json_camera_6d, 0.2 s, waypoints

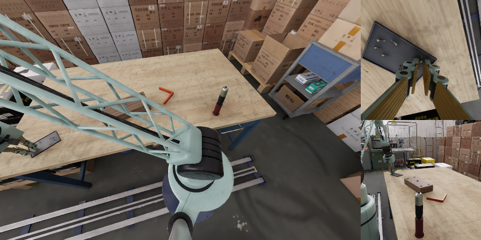R -822 165 662, -28 47 84, -31 78 -54, 11. Base. Camera 668, 0 -57 -82
{"arm": {"position": [-0.822, 0.165, 0.662], "rotation": [0.909, 0.410, 0.077, -0.307, 0.783, -0.541], "gripper": 0.011}, "base": [0.000, 0.000, 0.000]}

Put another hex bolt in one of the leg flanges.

{"arm": {"position": [-0.823, 0.166, 0.664], "rotation": [0.909, 0.410, 0.077, -0.307, 0.783, -0.541], "gripper": 0.000}, "base": [0.000, 0.000, 0.000]}
